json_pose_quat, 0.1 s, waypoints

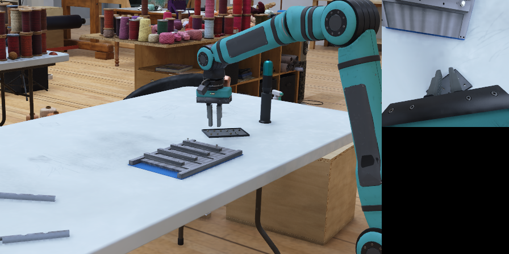R 742 -223 63, -3 -7 -100, 95 31 -5, 18. Base. Camera -322 1526 572, 54 -81 -25, -83 -56 2
{"arm": {"position": [0.742, -0.223, 0.063], "rotation": [0.007, 0.587, 0.809, -0.035], "gripper": 0.018}, "base": [0.000, 0.000, 0.000]}

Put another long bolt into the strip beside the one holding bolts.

{"arm": {"position": [0.738, -0.267, 0.060], "rotation": [0.107, 0.520, 0.840, -0.116], "gripper": 0.013}}
